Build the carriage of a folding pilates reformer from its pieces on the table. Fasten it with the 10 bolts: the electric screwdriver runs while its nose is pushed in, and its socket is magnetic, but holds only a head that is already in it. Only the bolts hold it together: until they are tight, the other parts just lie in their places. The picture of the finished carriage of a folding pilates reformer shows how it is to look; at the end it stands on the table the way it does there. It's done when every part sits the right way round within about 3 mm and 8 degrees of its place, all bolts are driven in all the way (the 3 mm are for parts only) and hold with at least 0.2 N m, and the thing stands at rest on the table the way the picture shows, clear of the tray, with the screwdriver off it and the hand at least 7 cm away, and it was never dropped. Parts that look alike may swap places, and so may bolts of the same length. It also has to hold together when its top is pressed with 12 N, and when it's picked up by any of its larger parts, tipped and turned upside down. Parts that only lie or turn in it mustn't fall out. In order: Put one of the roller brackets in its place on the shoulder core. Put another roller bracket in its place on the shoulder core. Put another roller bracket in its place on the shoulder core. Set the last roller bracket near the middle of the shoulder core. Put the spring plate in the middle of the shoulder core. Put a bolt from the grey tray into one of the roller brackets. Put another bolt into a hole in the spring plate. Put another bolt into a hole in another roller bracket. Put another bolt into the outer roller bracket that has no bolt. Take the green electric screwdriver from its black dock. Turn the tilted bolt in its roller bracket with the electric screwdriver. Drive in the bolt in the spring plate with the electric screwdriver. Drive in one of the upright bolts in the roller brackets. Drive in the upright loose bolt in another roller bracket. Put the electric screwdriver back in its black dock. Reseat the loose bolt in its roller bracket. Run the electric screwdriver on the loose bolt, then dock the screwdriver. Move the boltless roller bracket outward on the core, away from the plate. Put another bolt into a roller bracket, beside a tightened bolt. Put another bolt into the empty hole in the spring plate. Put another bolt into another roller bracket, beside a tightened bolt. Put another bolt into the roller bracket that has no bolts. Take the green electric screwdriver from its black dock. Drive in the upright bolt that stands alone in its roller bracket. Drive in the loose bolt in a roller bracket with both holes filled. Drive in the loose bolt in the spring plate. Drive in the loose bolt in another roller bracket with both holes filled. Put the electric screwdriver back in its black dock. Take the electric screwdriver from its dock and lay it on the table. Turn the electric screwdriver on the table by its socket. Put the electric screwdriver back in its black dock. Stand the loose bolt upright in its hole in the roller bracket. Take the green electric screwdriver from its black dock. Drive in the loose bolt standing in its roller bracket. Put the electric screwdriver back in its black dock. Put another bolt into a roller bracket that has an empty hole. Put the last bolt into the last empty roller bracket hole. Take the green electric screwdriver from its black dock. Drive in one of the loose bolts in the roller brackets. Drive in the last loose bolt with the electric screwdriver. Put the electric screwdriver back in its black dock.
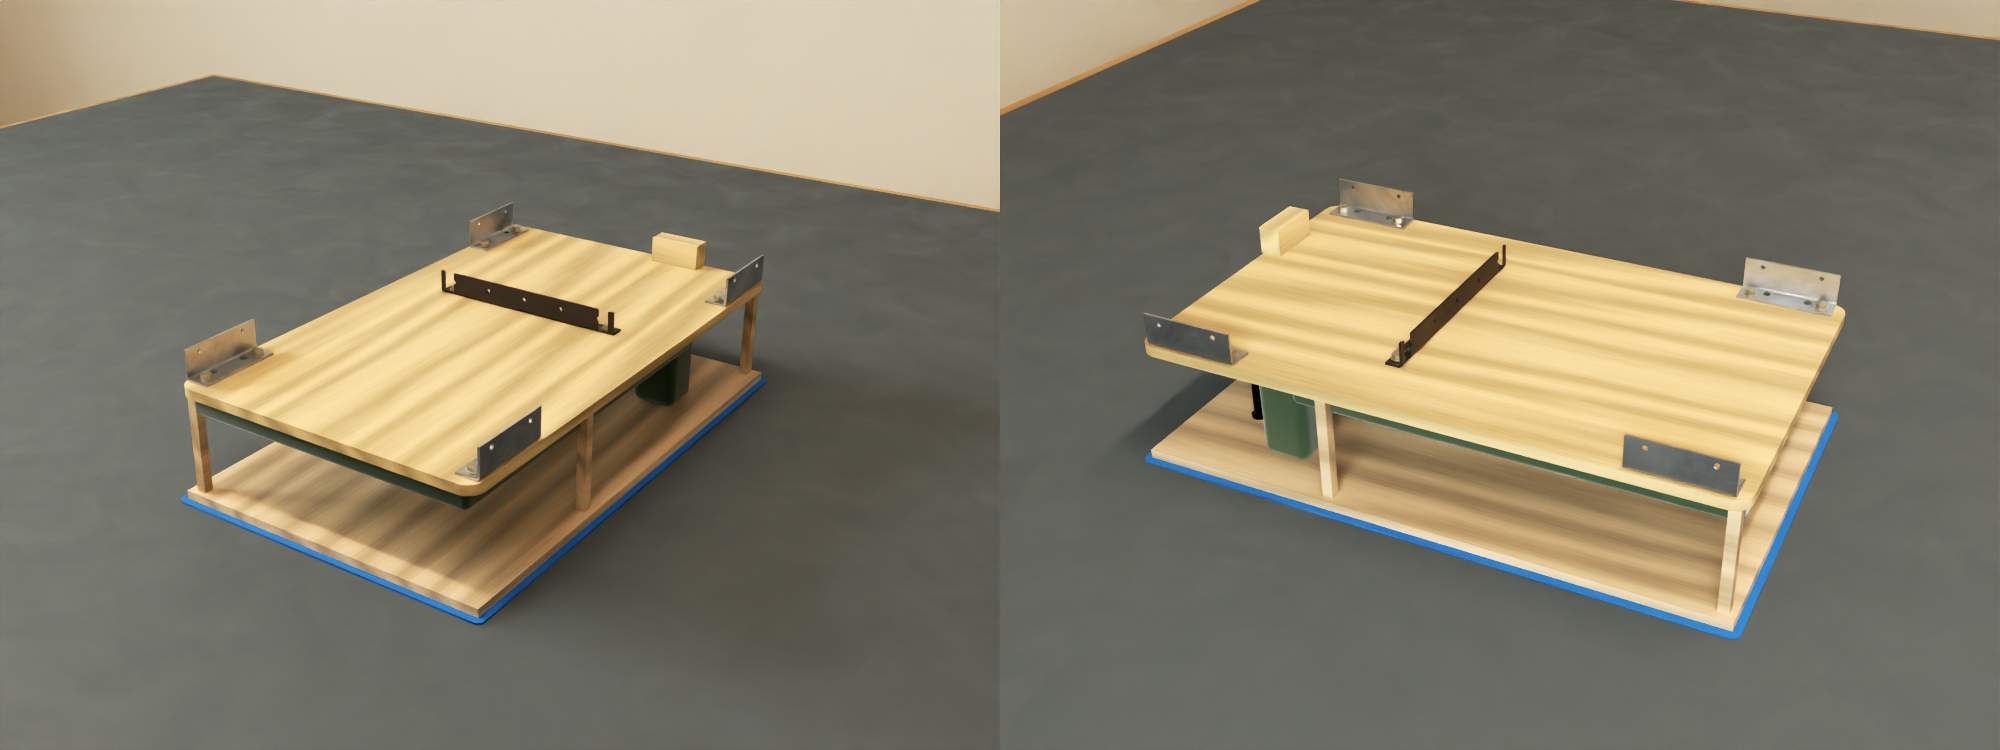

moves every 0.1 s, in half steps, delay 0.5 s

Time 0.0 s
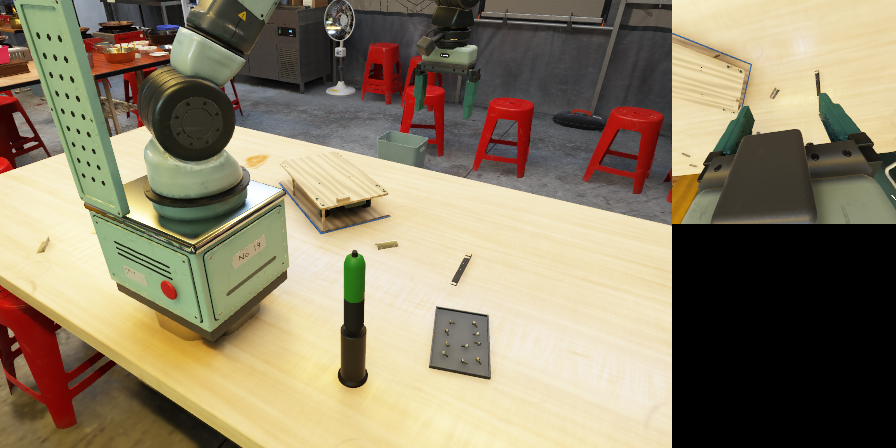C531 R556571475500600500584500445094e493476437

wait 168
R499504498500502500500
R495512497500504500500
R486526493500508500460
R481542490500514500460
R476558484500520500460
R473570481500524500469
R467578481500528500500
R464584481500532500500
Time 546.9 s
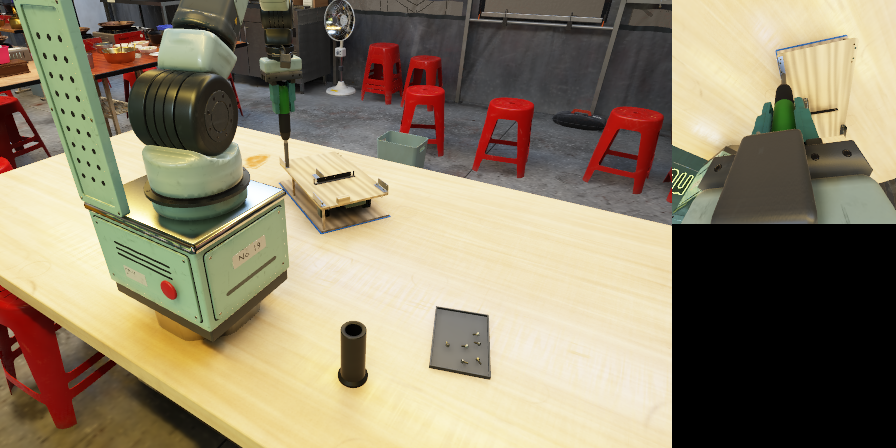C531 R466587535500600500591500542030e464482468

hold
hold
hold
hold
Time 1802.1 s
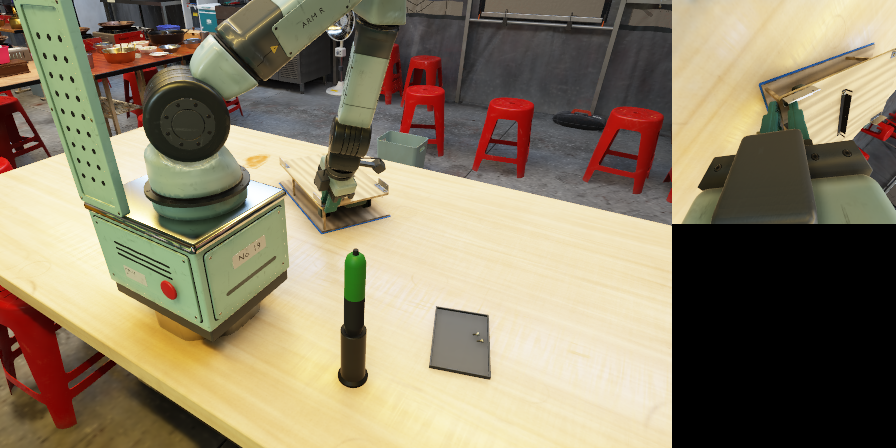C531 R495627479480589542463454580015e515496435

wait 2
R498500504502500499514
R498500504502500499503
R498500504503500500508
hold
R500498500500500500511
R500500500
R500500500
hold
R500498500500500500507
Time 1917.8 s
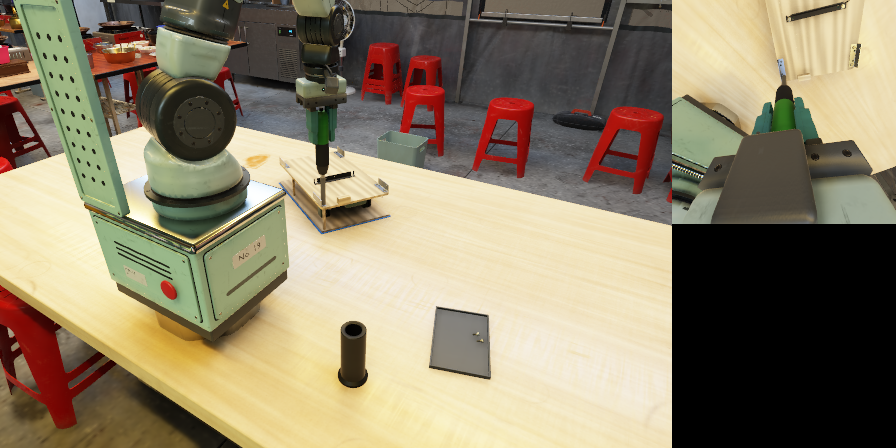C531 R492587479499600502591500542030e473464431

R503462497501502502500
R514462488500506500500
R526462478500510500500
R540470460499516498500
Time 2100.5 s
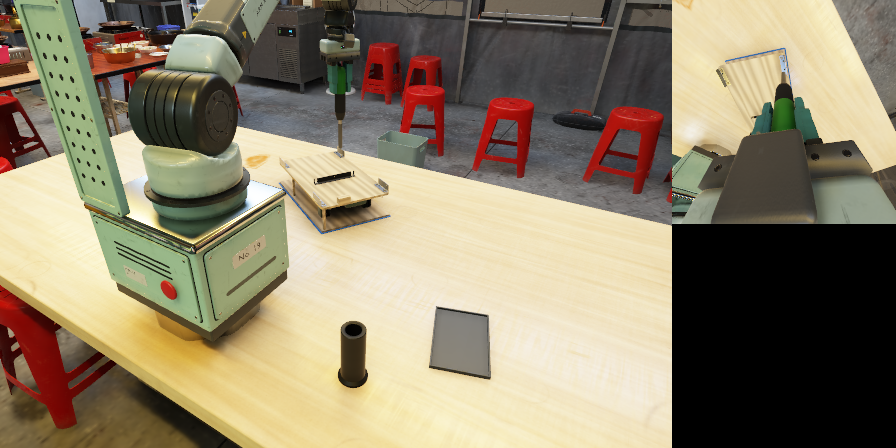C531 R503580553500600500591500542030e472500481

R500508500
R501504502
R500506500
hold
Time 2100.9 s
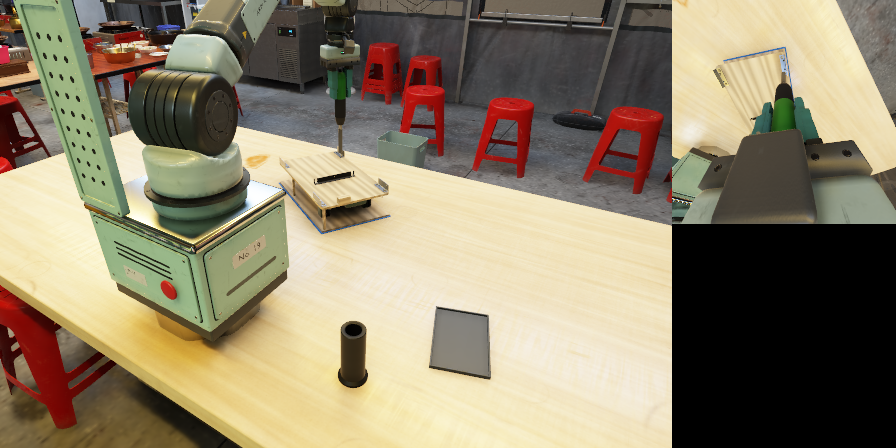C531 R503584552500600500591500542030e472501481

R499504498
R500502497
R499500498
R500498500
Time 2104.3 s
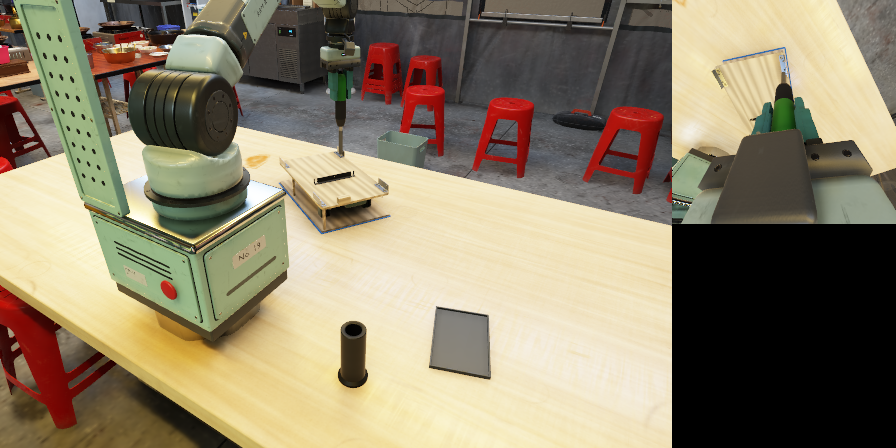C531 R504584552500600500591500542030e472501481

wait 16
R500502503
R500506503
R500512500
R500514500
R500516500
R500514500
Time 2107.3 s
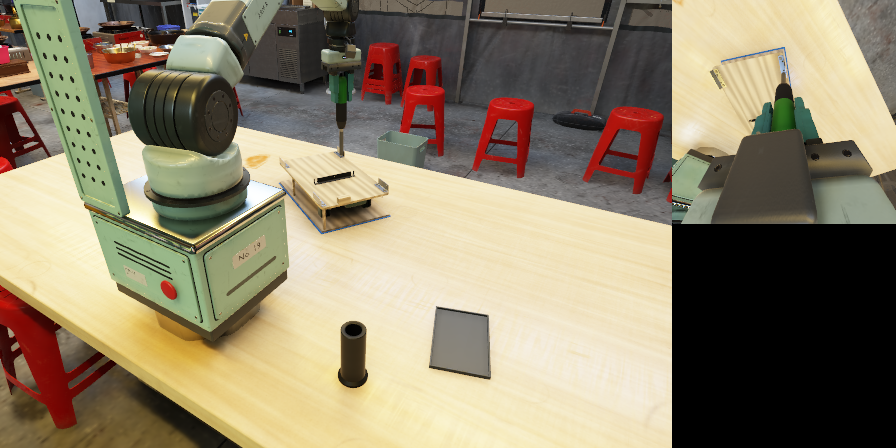C531 R504586552500600499591500542030e473502482

R500510500
hold
hold
hold
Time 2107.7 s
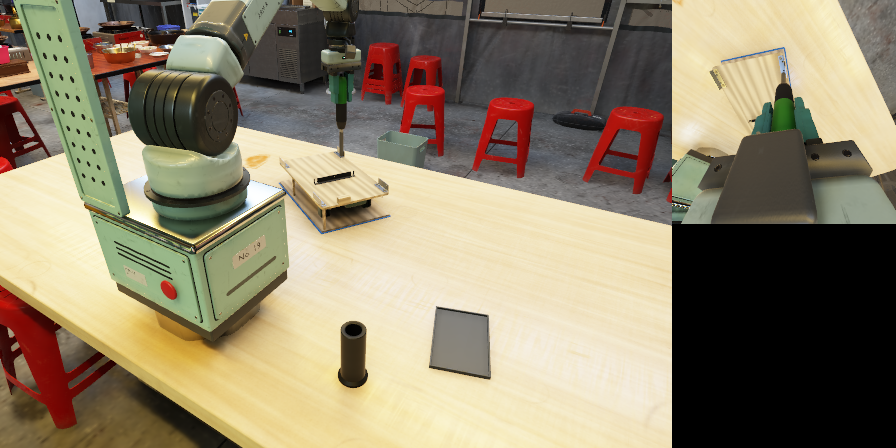C531 R504586552500600499591500542030e473502482

hold
hold
Re516500494
hold
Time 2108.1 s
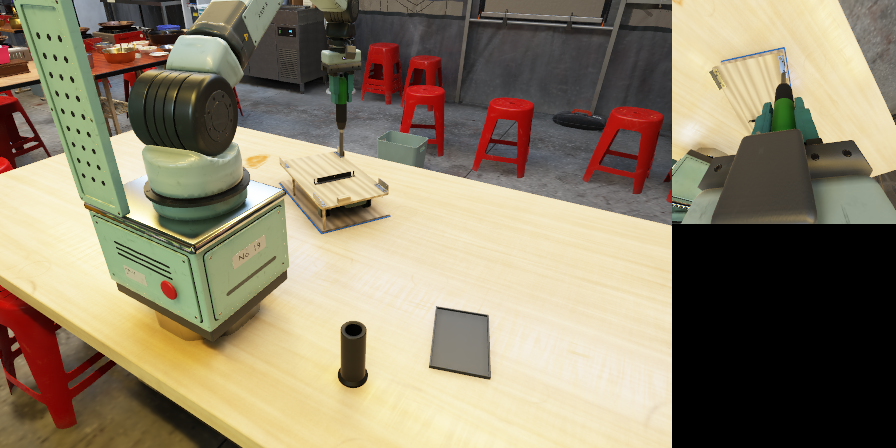C531 R504586552500600499591500542030e473502482

hold
hold
R500508500
R500510500
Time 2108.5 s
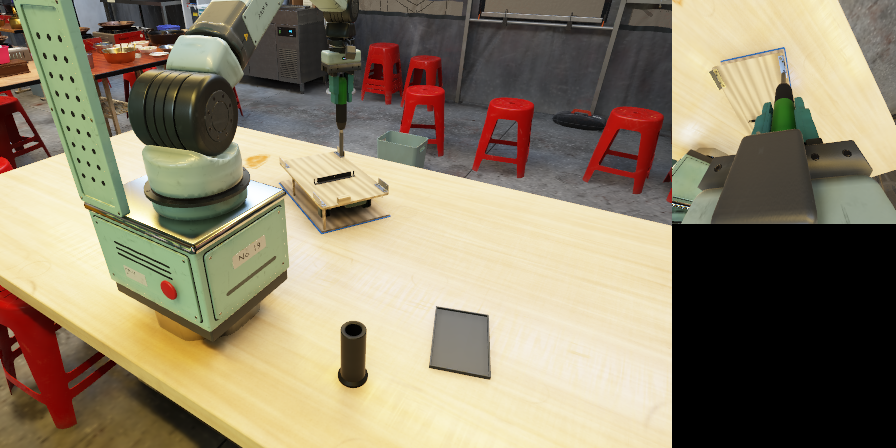C531 R504586552500600499591500542030e474502481

hold
hold
hold
hold
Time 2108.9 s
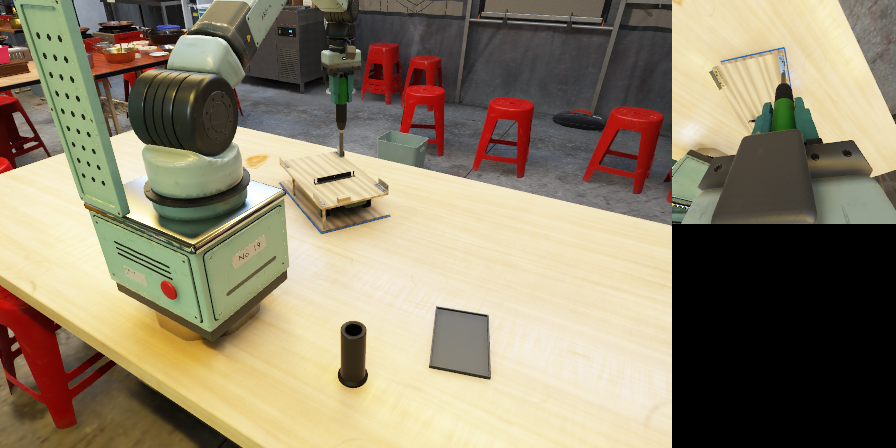C531 R504586552500600499591500542030e475502481

R500510500
hold
hold
hold
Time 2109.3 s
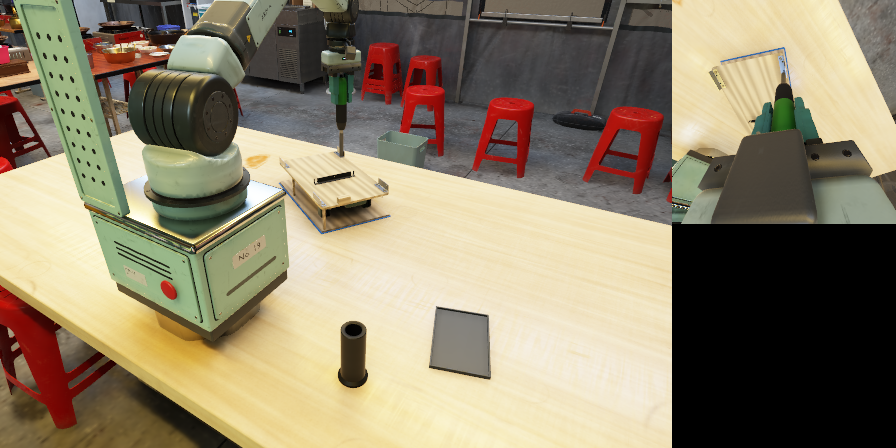C531 R504587552500600499591500542030e475503481

hold
hold
R500510500
hold
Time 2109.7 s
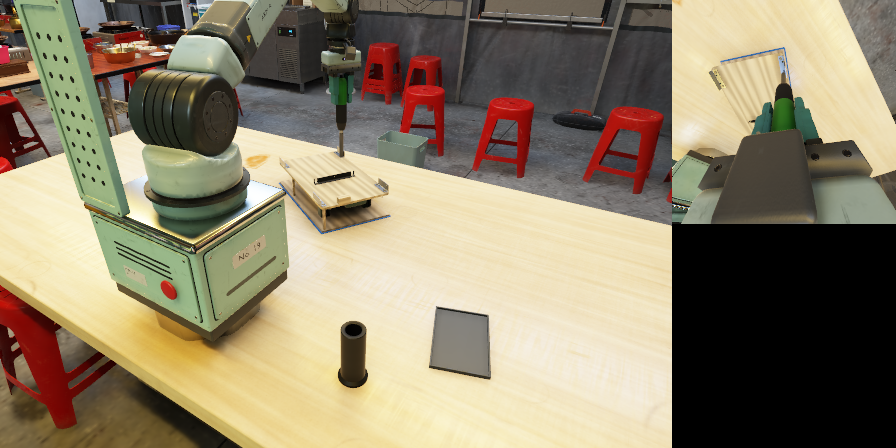C531 R504587552500600499591500542030e475503481

hold
hold
hold
hold
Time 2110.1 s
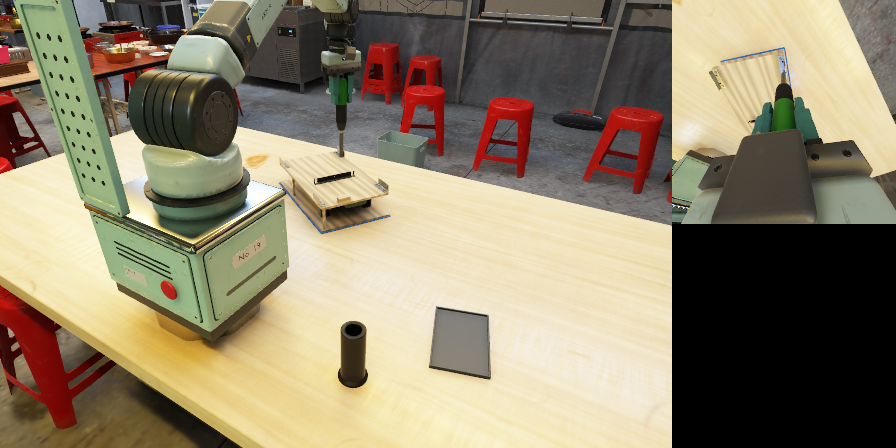C531 R504587552500600499591500542030e475503481

hold
hold
hold
Re514502495
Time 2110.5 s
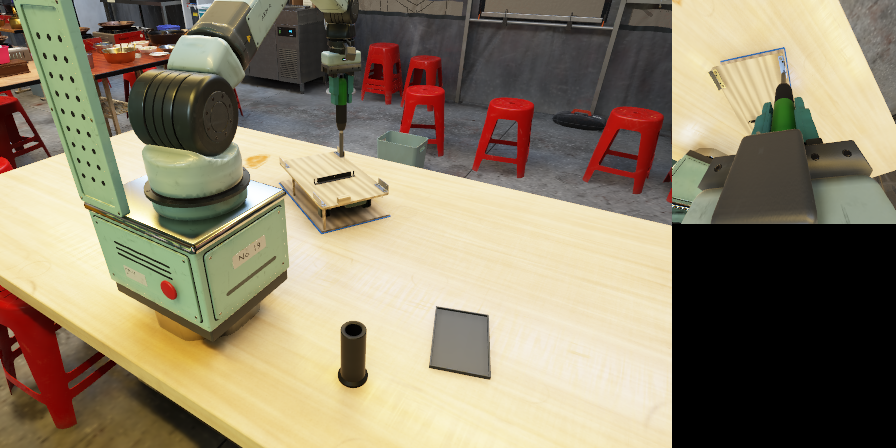C531 R504587552500600499591500542030e475503481

hold
hold
hold
hold
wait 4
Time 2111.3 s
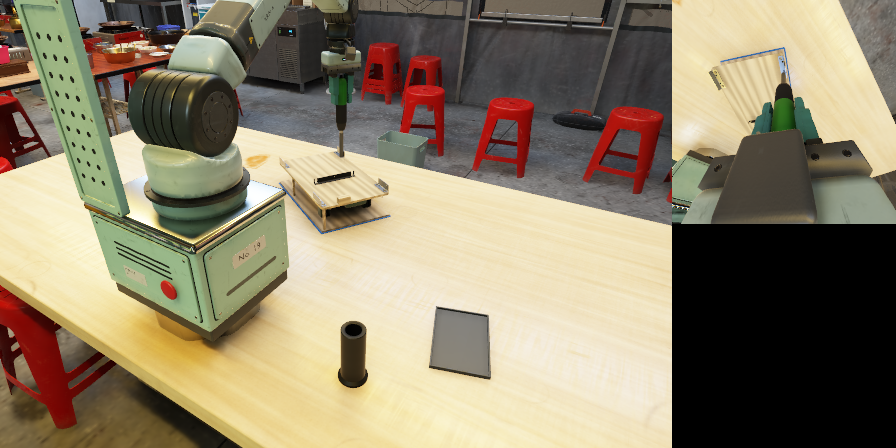C531 R504587552500600499591500542030e477503480

hold
hold
hold
hold
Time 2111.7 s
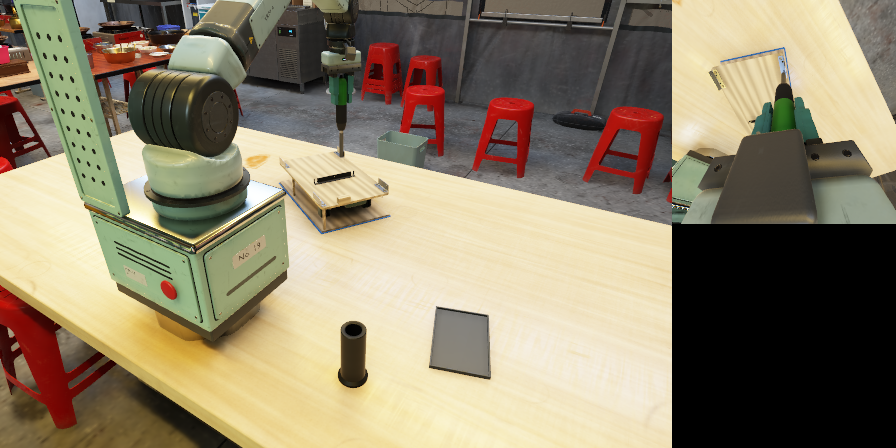C531 R504587552500600499591500542030e477503480

hold
hold
hold
hold
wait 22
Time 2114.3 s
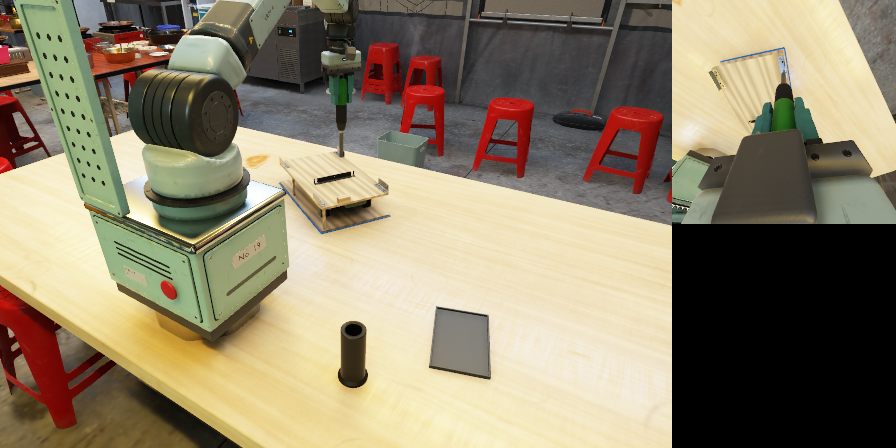C531 R504587552500600499591500542030e477503480

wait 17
R500506500
R500504500
R500498500
R502494499
R499486498
R499476498
R496462495
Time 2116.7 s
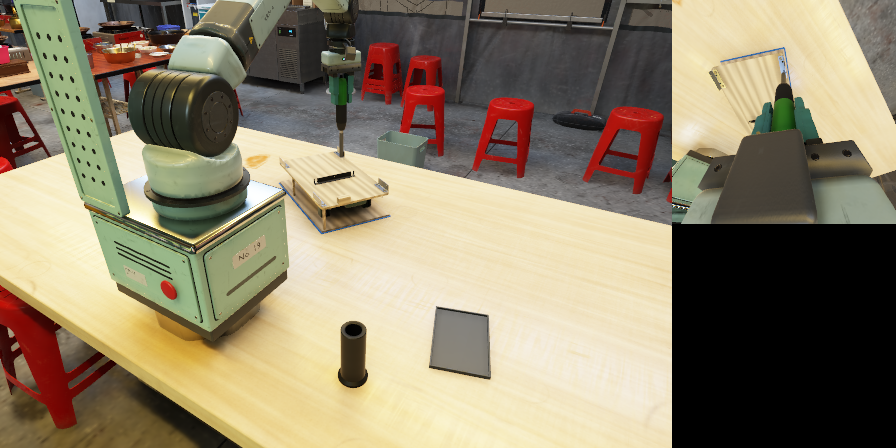C531 R504587552500600499591500542030e477503480

R494464487
R488470462
R483480438
R479486418
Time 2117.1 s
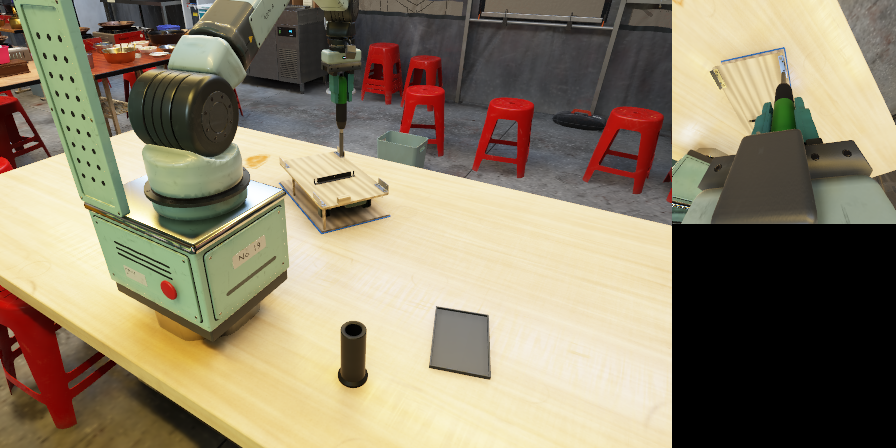C531 R504584552500600500591500542030e476501479

R476492409
R477496401
R475498402
R475500402
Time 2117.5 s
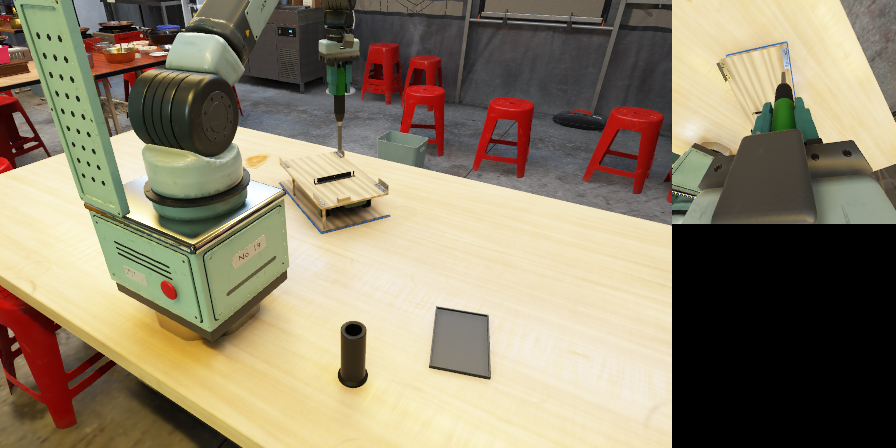C531 R502578545500600500591500542030e474492473

R475498402
R475496402
R474494406
R477496406
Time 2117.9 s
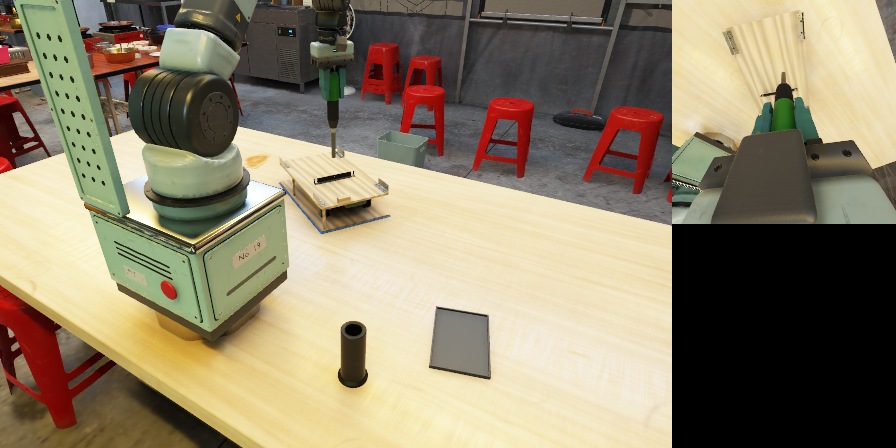C531 R497578525500600500591499542030e471478460

R479500412
R484506429
R486510451
R493510477
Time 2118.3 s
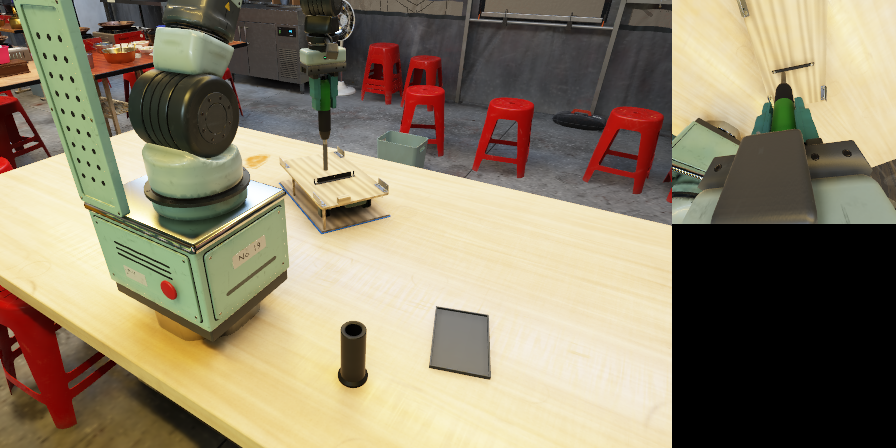C531 R492578505500600500591500542030e466468446

R498508491
hold
R500502500
hold
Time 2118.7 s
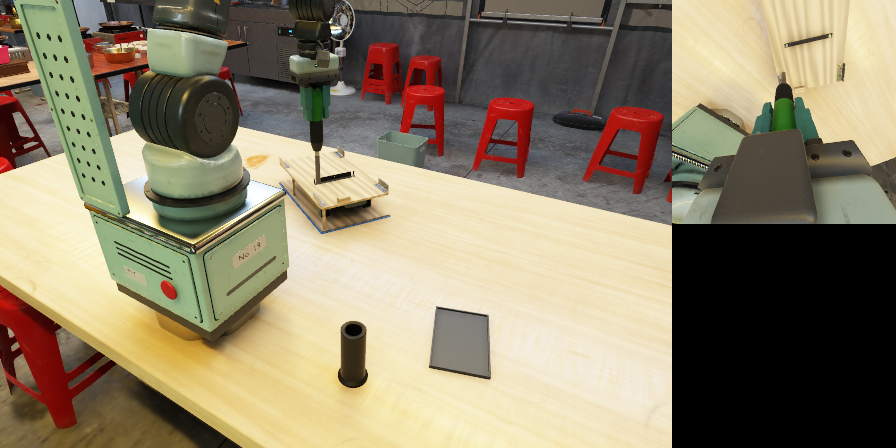C531 R488579490500600500591500542030e462463437

hold
hold
hold
hold
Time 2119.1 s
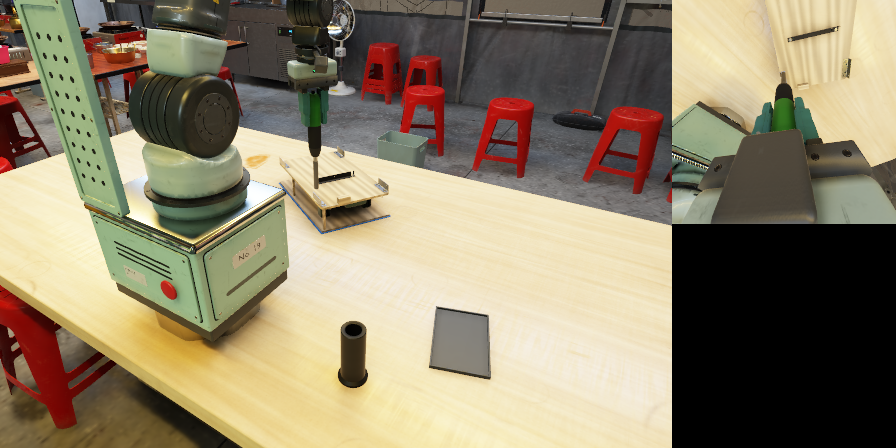C531 R488580489500600500591500542030e463464437

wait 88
R503502497
R505506493
R506512492
R505516493
R502514496
R500510497
R499506498
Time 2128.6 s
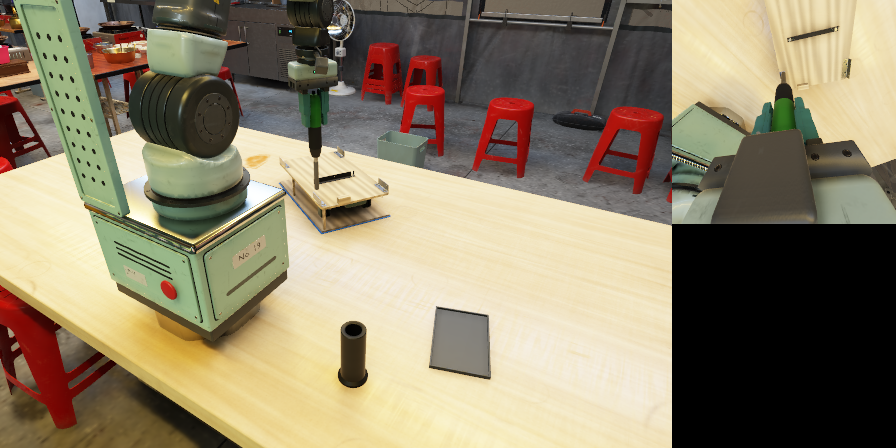C531 R489581488500600500591500542030e463464438

R500504500
R500502503
hold
R500502503
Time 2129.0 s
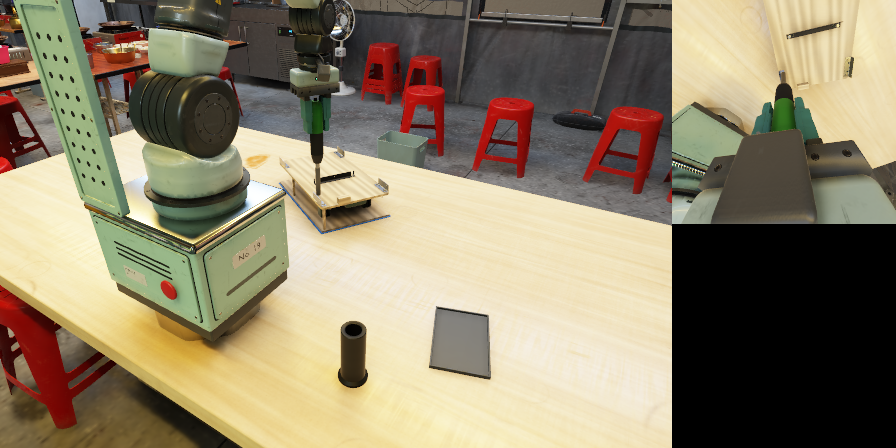C531 R489584487500600500591500542030e464465439

R501500502
R501498502
R501496502
R499494498
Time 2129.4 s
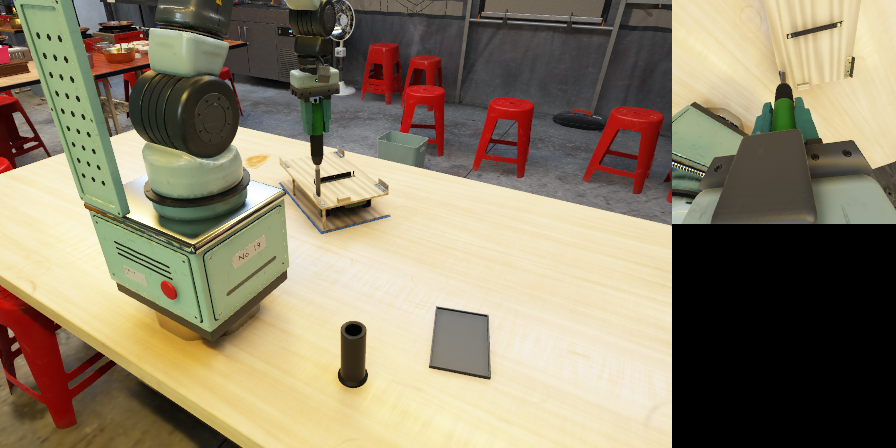C531 R489585487500600499591500542030e464465440

R497492497
hold
R499496498
R499498498
hold
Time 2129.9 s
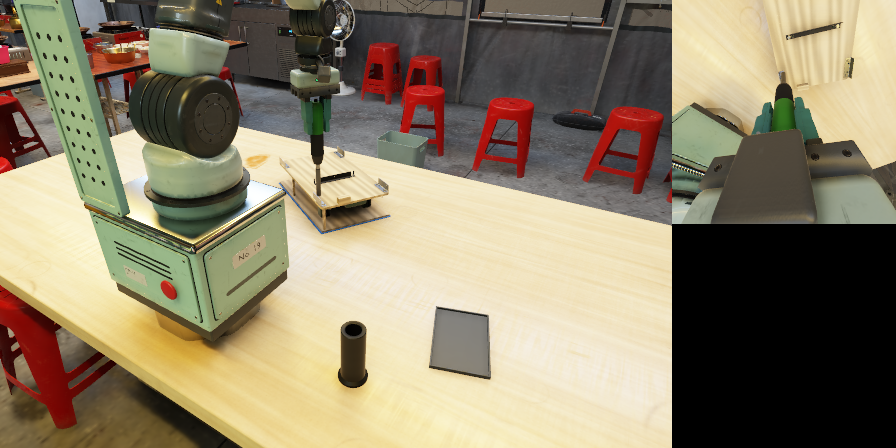C531 R489584488500600500591500542030e464465439

hold
hold
hold
hold
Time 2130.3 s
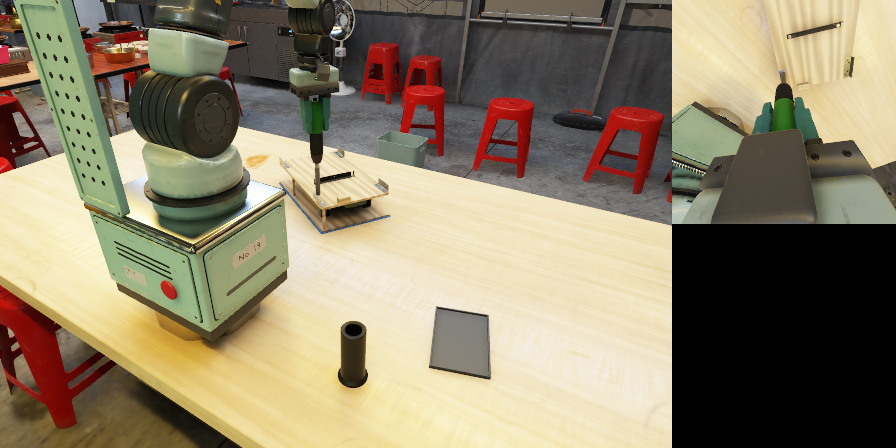C531 R489584487500600500591500542030e464464439

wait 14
R497500500
R496500498
hold
hold
hold
hold
hold
hold
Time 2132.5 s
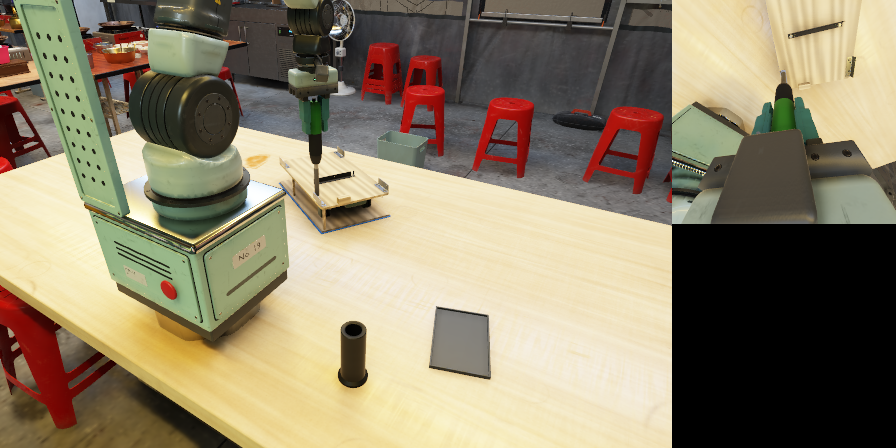C531 R488584487500600500591500542030e464464439

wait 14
R498502501
R498504501
R500508500
R500510500
R500514500
R500514500
R500508500
hold
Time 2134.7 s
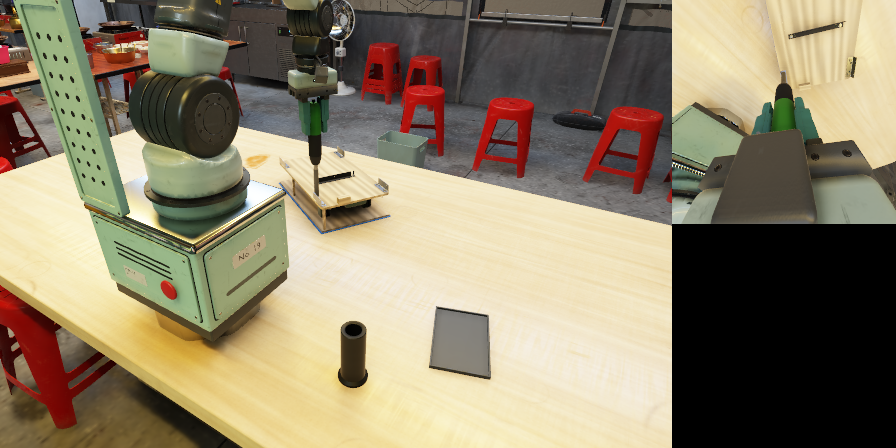C531 R488585487500600500591500542030e464465439

hold
hold
R499508498
hold
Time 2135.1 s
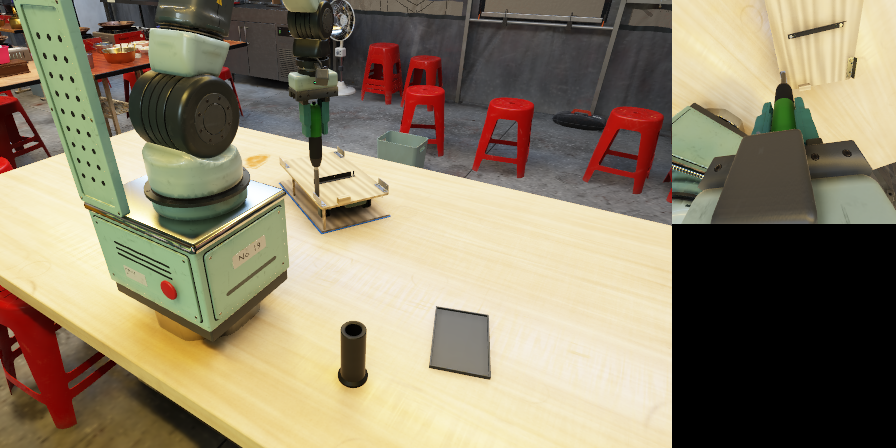C531 R488586487500600499591500542030e465465440

hold
hold
hold
hold
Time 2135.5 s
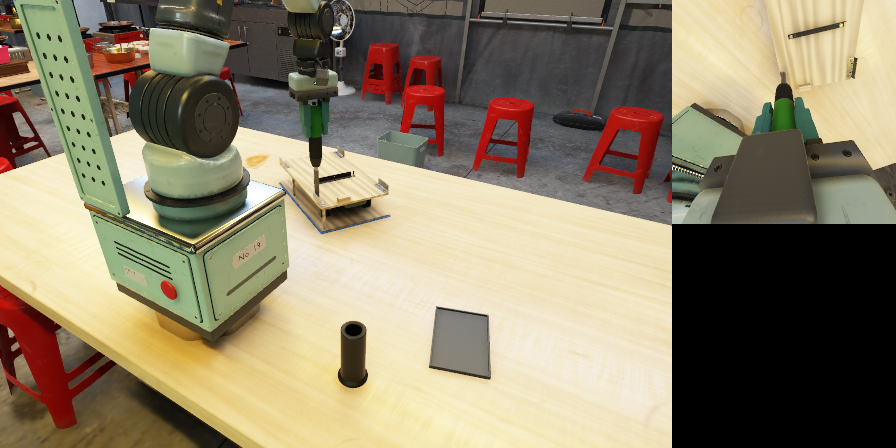C531 R488586487500600499591500542030e465465440

hold
hold
hold
hold
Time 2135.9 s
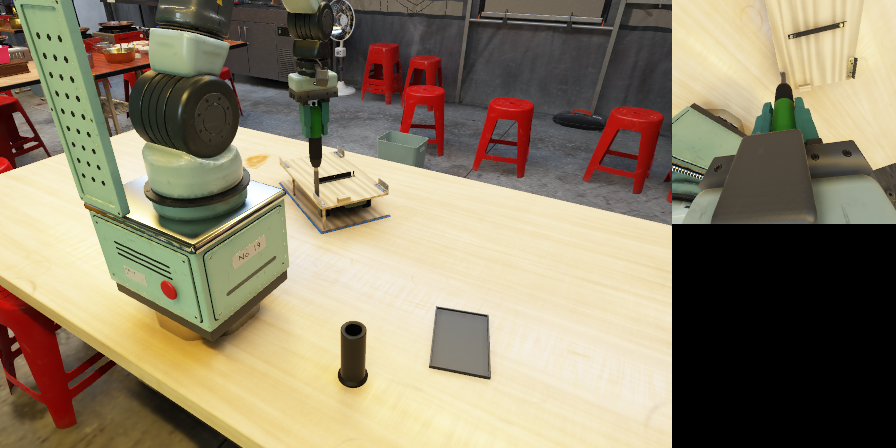C531 R488586487500600500591500542030e465465440

hold
hold
R500506500
hold
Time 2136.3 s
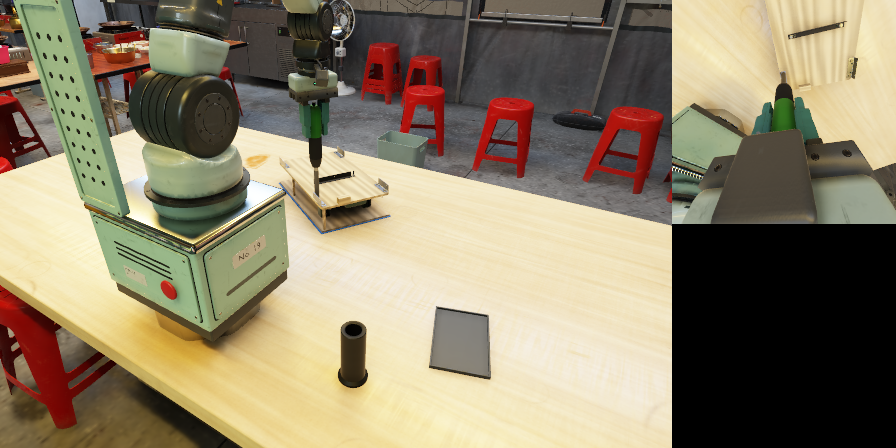C531 R488586487500600500591500542030e465465440

hold
R499508498
hold
hold
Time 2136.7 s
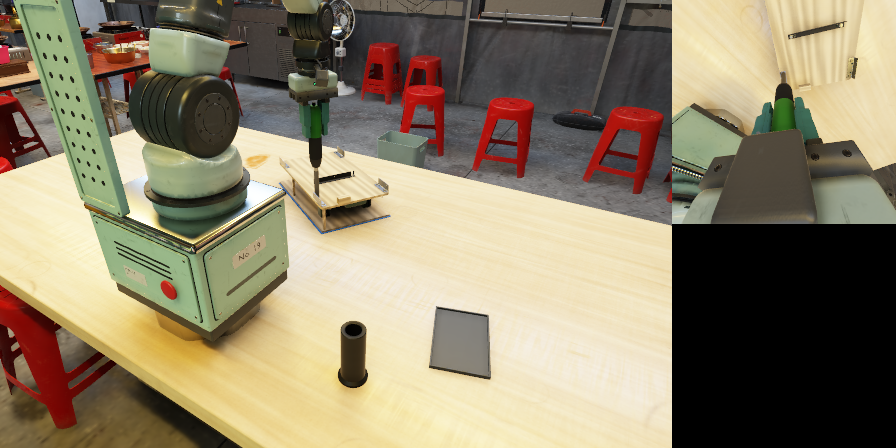C531 R488586487500600500591500542030e465465440

hold
hold
hold
hold
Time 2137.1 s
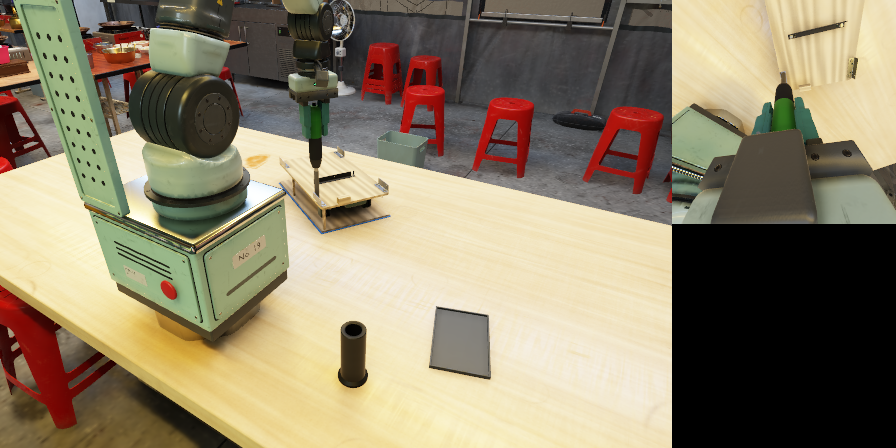C531 R488587487500600500591500542030e465465440

R500508500
hold
hold
hold
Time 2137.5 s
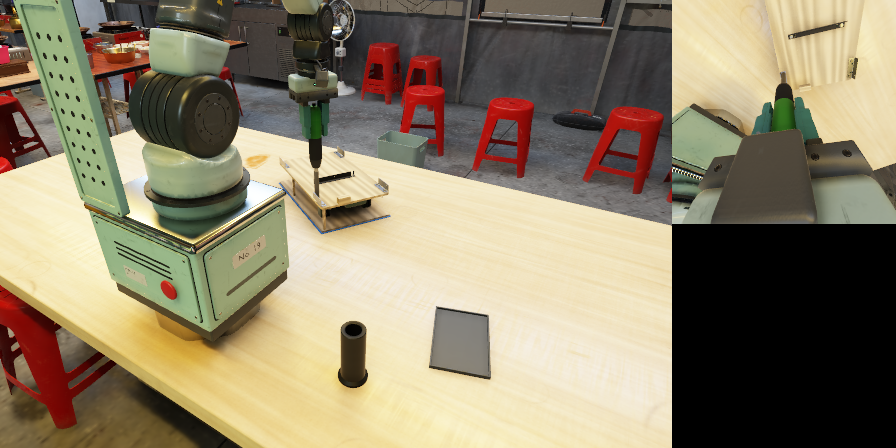C531 R488587487500600500591500542030e465465440

hold
hold
hold
hold
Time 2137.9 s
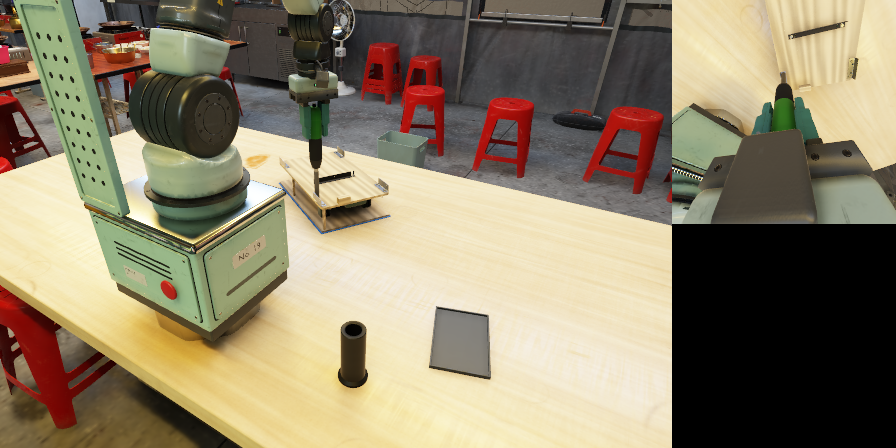C531 R488587487500600499590500543030e465465441

hold
R499508498
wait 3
Re517504498
hold
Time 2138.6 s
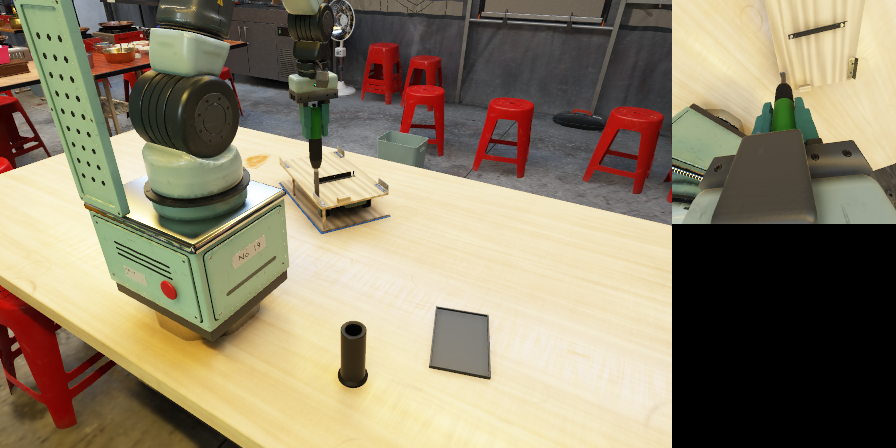C531 R488587487500600499591500542030e465465441

hold
hold
hold
hold
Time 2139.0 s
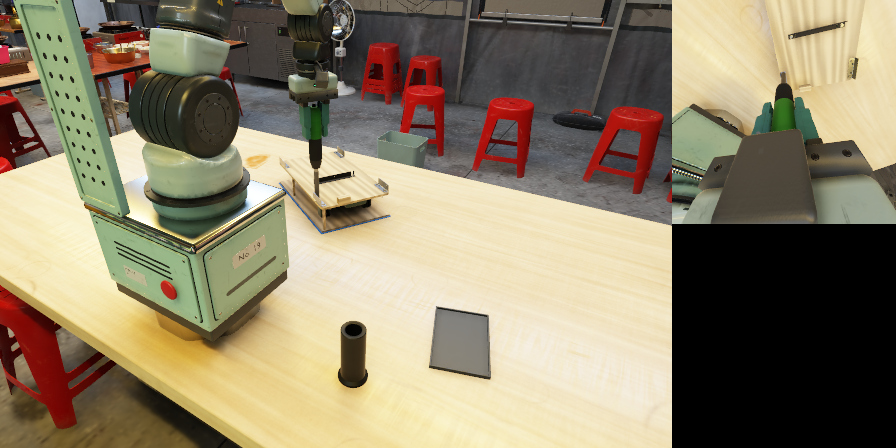C531 R488587487501600499591500542030e466465440

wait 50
R500504500
R499502498
R499498498
R499494498
R502488499
R502482499
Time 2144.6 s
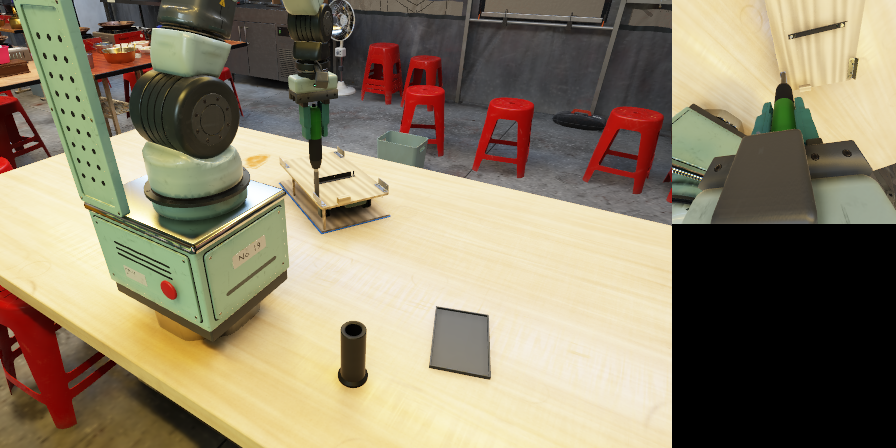C531 R488587487500600499591500542030e467465440

R505474496
R506472492500498500500
R510476481
R512484471
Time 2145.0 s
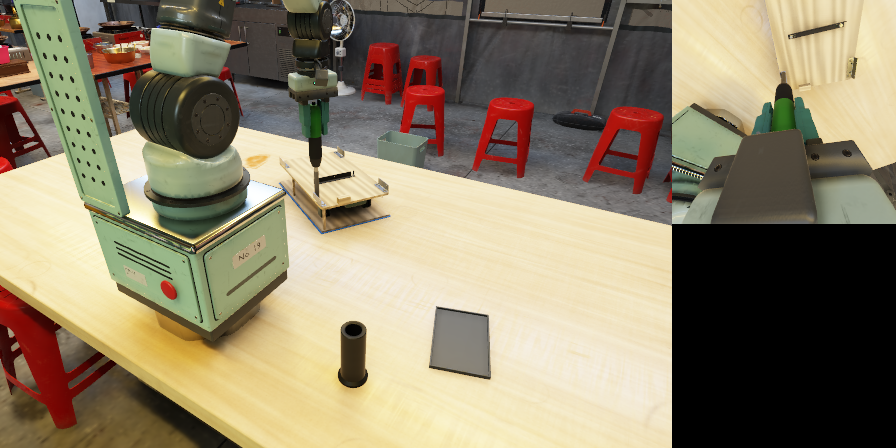C531 R488586487500600500591500542030e466465439

R513492470
R509498476
R505500488
hold
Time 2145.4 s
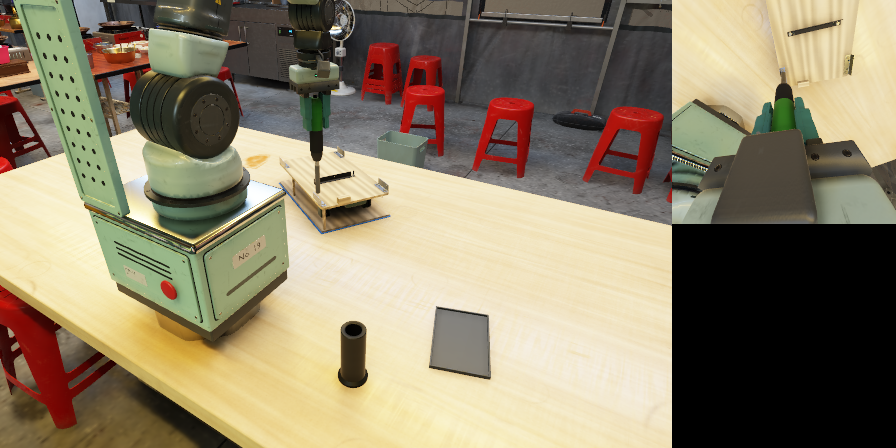C531 R490581485500600500590500543030e464463435

hold
R500498500
hold
hold
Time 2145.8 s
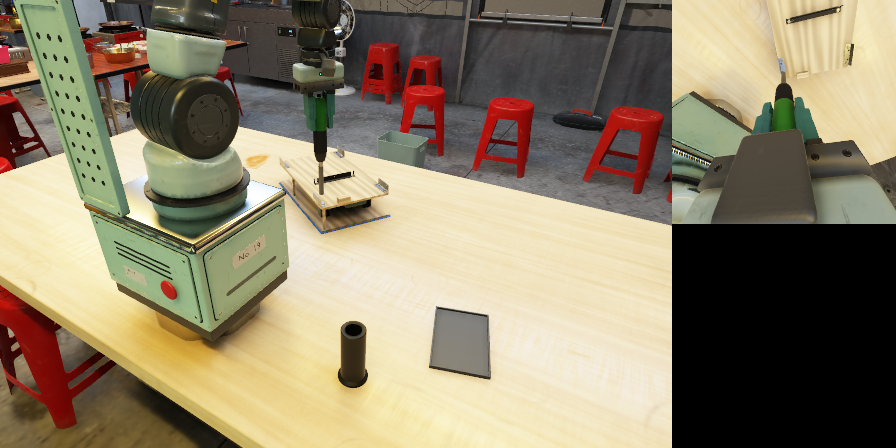C531 R491580480500600500590500543030e464462432

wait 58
R503502497
R506506495
R505510493
R503514495
R502514496
R502510499
R500504500
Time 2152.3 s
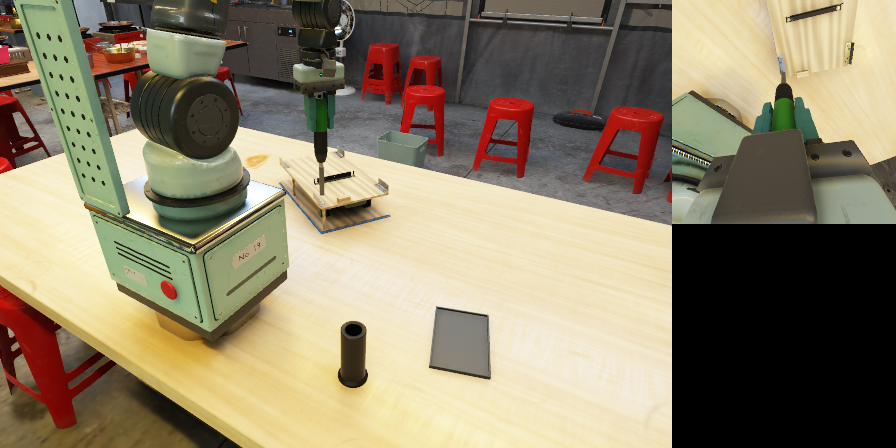C531 R492581480500600500590500543030e464462432

hold
hold
hold
hold
